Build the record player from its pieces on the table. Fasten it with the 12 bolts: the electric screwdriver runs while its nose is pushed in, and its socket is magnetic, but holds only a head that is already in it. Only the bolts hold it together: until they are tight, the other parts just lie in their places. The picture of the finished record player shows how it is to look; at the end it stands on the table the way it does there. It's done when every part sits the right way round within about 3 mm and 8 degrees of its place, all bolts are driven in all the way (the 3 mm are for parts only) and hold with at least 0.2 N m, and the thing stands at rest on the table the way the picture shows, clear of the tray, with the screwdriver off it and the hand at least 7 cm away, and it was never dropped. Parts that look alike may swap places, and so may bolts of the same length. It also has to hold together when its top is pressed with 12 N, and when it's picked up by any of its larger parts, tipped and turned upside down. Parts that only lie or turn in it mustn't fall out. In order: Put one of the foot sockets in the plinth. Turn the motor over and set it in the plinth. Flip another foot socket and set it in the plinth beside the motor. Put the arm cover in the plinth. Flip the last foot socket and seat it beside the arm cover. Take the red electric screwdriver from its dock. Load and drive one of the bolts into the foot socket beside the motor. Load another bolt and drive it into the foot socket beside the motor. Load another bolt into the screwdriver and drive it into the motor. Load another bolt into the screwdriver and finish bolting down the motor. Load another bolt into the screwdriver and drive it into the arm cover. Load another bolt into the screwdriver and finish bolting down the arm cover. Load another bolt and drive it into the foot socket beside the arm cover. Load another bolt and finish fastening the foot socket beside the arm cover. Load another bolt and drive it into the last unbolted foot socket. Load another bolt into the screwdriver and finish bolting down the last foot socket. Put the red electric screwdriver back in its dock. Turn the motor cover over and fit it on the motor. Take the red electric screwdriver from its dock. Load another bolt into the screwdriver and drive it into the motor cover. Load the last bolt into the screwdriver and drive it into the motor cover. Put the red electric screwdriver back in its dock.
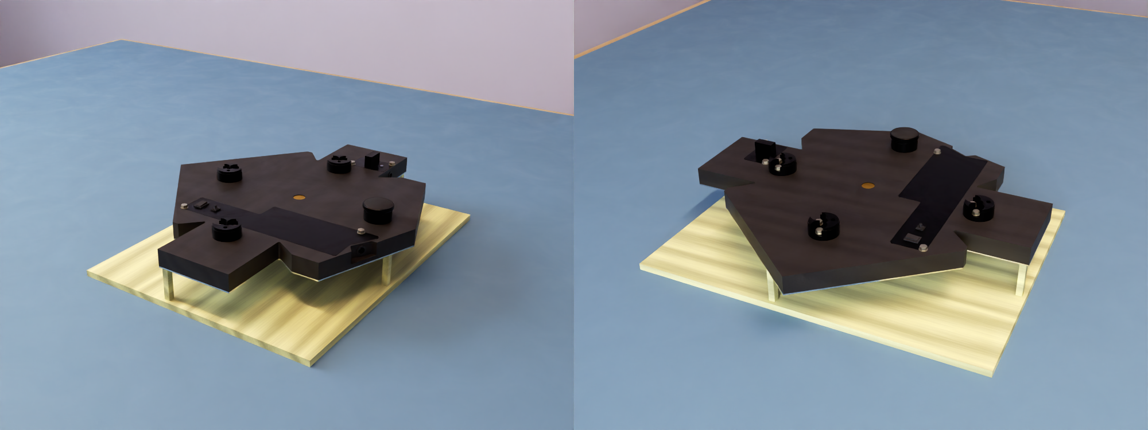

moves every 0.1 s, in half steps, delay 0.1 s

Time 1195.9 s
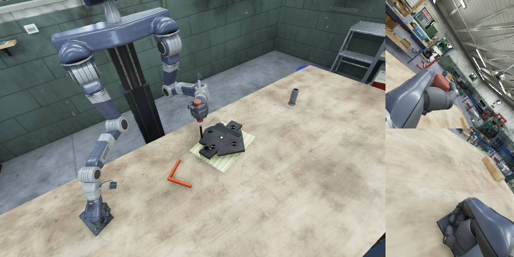C543 R373708334505600507490507401000t517538607i519555607m506544575r490540566l478539560e376654434 L477620403430491429428512569000t536437603i520465573m505466573r491470569l480472567e443653510

Rt500504500i500496501
hold
R499506506t500499500i500501501
Rt500501498i500499499m500500499l501500499
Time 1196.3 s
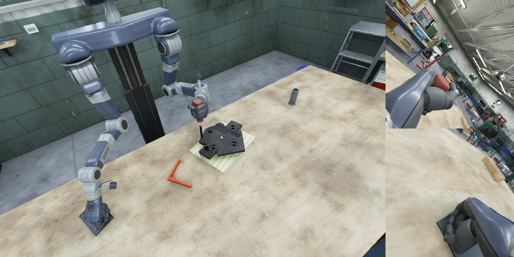C543 R373708334505600507490507401000t517540607i519553608m506544575r490540566l478539560e376654434 L477620403430491429428512569000t536437603i520465573m505466573r491470569l480472567e443653510

R499506506t501504497i501497498m500500497r500500497l501500497
hold
Rm500500497r500500497
Rm500500497r500500497l500500498 Lt498489493
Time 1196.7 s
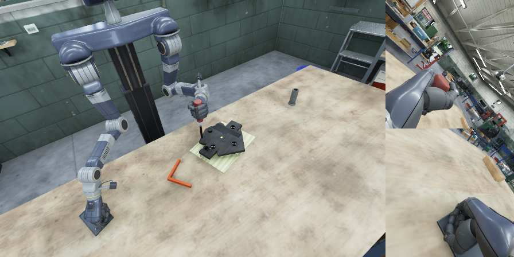C543 R373708334505600507490508401000t518540606i520553607m507544572r490540563l479540557e376654434 L477620403430491429428512569000t536437603i520465573m505466573r491470569l480472567e443653510

Rm500500497l500500498
R501506504m500500497r500500497l500500498 Lm499491477
Rm500500497r500500497l501501498
Rm500500497l500501498
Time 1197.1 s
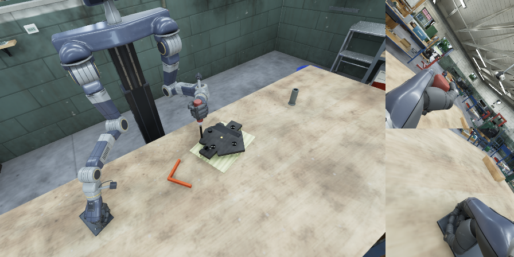C543 R373708334505600507490508401000t518540606i520553607m507544568r490540560l479540554e376654434 L477620403430491429428512569000t536437603i520465573m505466573r491470569l480472567e443653510

Rm500500497r500501497l500501498
Rm500500497l500500498
Rm500500497l500501498
Ri500497499m500501498r500501499
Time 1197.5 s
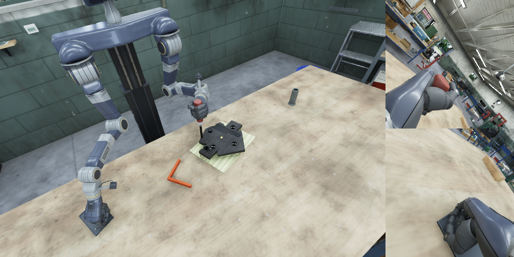C543 R373708334505600507490508401000t518540606i520553606m507544564r490541557l479541552e376654434 L477620403430491429428512569000t536437603i520465573m505466573r491470569l480472567e443653510

Re482502503 Lm500491477
Rr499501499
R499500504r499501499
R499496504r499502499 Lt499489493
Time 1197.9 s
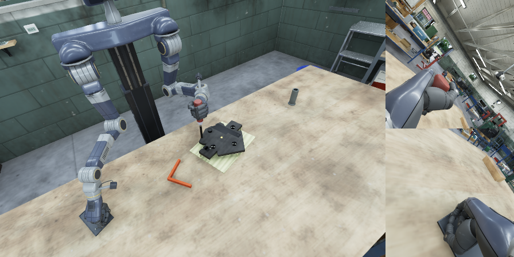C543 R373708334505600508490508401000t518540606i519553607m507545563r490542556l478542551e374654434 L477620403430491429428512569000t536437603i520465573m505466573r491470569l480472567e443653510

R498490502t500504498 Ll499489481
R498486500i501496498
R498488500
R500494502
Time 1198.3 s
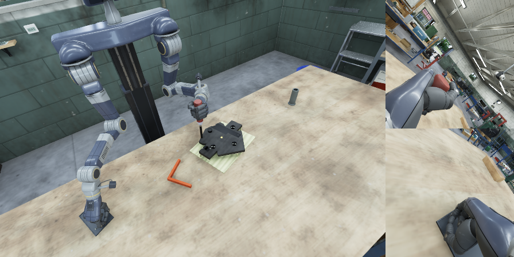C543 R373706334505600508490508401000t518540606i519553607m507545563r489543556l478542551e374654434 L477620403430491429428512569000t536437603i520465573m505466573r491470569l481472567e443653510

Ll498489481
hold
Lt498489493i501493479
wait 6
Lt497489494
hold
hold
hold
Ri501495497 Lr499488476
hold
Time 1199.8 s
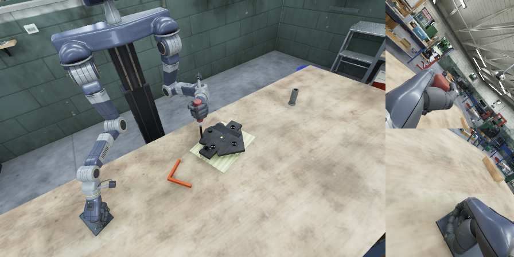C543 R373706334505600508490508401000t518540606i519553607m507545563r489543556l478542551e374654434 L477620403430491429428512569000t536437604i520465573m505466573r491470569l480472567e443653510

Lt498489492
hold
Rt500503499 Li500493479
Lt498489493
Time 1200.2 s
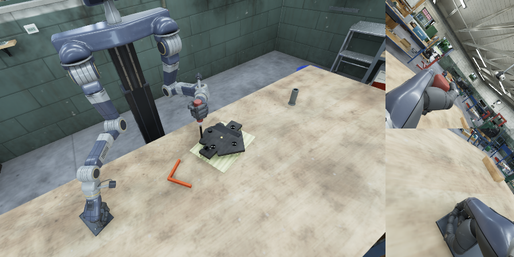C543 R373706334505600508490508401000t518540606i520553607m507545563r489543556l478542551e374654434 L477620403430491429428512569000t536437603i520465573m505466573r491470569l480472567e443653510

hold
hold
hold
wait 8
R498498502498494500500 Lr498488476
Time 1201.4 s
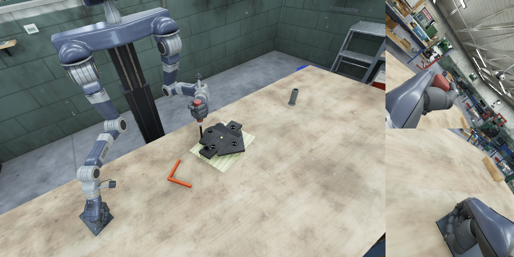C543 R373706334505600508490508401000t518540606i520553607m507545563r489543556l478542551e374654434 L477620403430491429428512569000t536437603i520465573m505466573r491470569l480472567e443653510

R498496502498486500500
R497494505496472499500
R495492505495460497500
R491492505495448497500
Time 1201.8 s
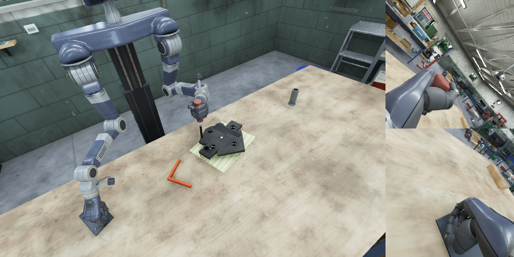C543 R372705335504600506510506401000t518540606i520553607m507545563r489543556l478542551e373655434 L477620403430491429428512569000t536437603i520465573m505466573r491470569l480472567e443653510

R487490506493440497500 Ll497489482
R483494509492438497500t500504498i499498500
R481498509492438497500t501505497i500498499
R483502509494446499500i500497499
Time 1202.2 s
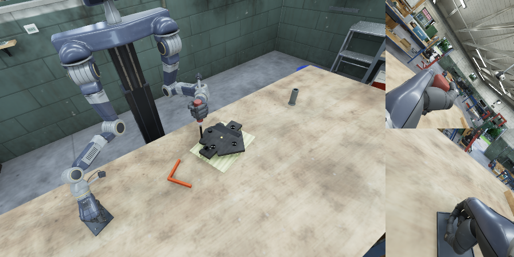C543 R369704336504600503553500415000t518541606i519552607m507545563r489543556l478542551e372654428 L477620403430491429428512569000t536437603i520465573m505466573r491470569l480472567e443653510

R485506508496458499500 Ll498489481
R489510506498472498500
R494512503498486500500
R499510504
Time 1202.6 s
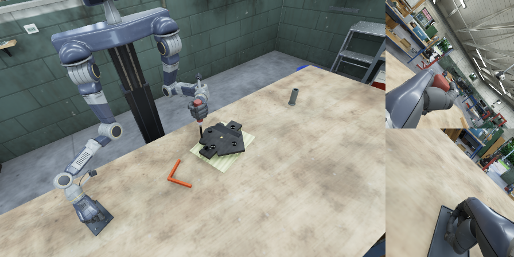C543 R367706337504600501571498430000t518541606i519552607m507545563r489543556l478542551e371653423 L477620403430491429428512569000t536437603i520465573m505466573r491470569l480472567e443653510

R499506504500498500500
hold
hold
hold
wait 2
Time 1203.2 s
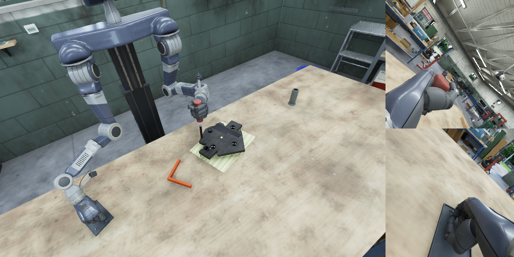C543 R367707337504600501572498430000t518541606i519552607m507545563r489543556l478542551e371652423 L477620403430491429428512569000t536437603i520465573m505466573r491470569l480472567e443653510

hold
Ll499489481
Rt500500499i500501500m500498503r500499504l500500501
Rt500496500i499505501m500499508r501496506l501498505
Rt500494501i499507501m500499509r501498509l501498508
Rt500495501r500499506 Ll498489481
Rm499500505r500500504l500499504
